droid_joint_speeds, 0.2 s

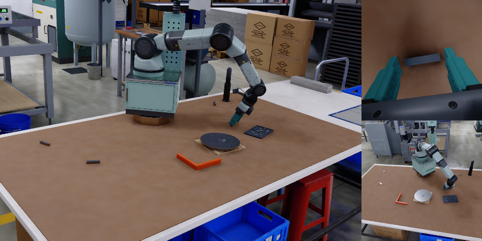R joints -72 71 26 82 -20 57 35, -27 430 24, -16 -40 -90, -92 39 -1, 64. Camera 1976 261 739, -94 -5 -35, -8 99 7

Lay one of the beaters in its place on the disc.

[0.03, 0.29, 0.08, -0.48, 0.15, 0.57, -0.20, 0.32]
